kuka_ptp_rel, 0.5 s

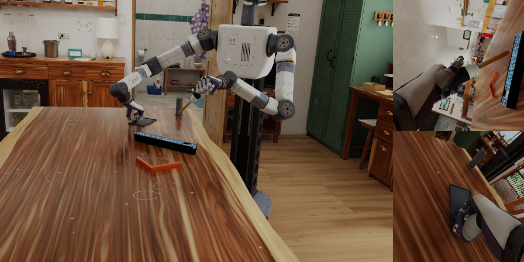R joints 42 50 -51 62 82 -109 -153, 438 -448 -1, 0 1 -100, -92 39 0, 0, tips 18 40 105, 19 54 106, 7 44 67, -10 41 59, -21 41 54. L joints 23 13 -48 116 -31 -57 9, 577 6 226, 82 22 -53, -53 65 -55, 0, tips 66 -96 78, 21 -32 80, 6 -26 64, -12 -25 56, -27 -27 50. Torso joints 704. Base. Camera 2164 761 574, -86 -42 -28, -45 89 5

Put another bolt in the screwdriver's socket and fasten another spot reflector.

R: PTP_REL {A1 9.10, A2 0.04, A3 -7.39, A4 2.84, A5 13.74, A6 0.80, A7 32.31}
R: SET_thumb({thumb_x -0.1, thumb_y 1.5, thumb_z -0.5})
R: SET_index({index_x 0.9, index_y -1.5, index_z -0.4})
R: SET_middle({middle_x 0.0, middle_y -0.1, middle_z -1.7})
R: SET_ring({ring_x 0.1, ring_y 0.9, ring_z -1.1})
L: PTP_REL {A1 0.03, A2 -0.83, A3 -0.14, A4 -1.69, A5 -0.97, A6 1.07, A7 0.88}
